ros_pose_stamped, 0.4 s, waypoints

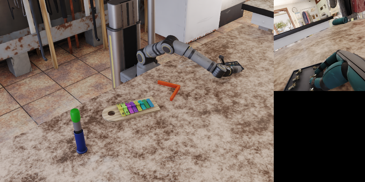R 533 296 14, -55 72 -43, 80 61 0, 5, tips 13 27 105, 13 51 105, 5 37 62. Base. Camera 1349 -1155 967, -63 52 -58, 65 76 -3
pose: {position: {x: 0.5327, y: 0.2958, z: 0.0138}, orientation: {x: -0.376, y: -0.758, z: -0.236, w: 0.478}}
gripper: {position: 0.0046}
thumb: {thumb_x: 0.0126, thumb_y: 0.0267, thumb_z: 0.1048}
index: {index_x: 0.0129, index_y: 0.0513, index_z: 0.1054}
middle: {middle_x: 0.0054, middle_y: 0.0367, middle_z: 0.0621}
base: {forward: 0.0000, left: 0.0000, turn_left: 0.000}

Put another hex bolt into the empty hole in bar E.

pose: {position: {x: 0.5339, y: 0.2954, z: 0.0121}, orientation: {x: -0.351, y: -0.771, z: -0.274, w: 0.456}}
gripper: {position: 0.0049}
thumb: {thumb_x: 0.0128, thumb_y: 0.0268, thumb_z: 0.1049}
index: {index_x: 0.0126, index_y: 0.0515, index_z: 0.1054}
middle: {middle_x: 0.0054, middle_y: 0.0367, middle_z: 0.0622}
base: {forward: 0.0000, left: 0.0003, turn_left: 0.000}
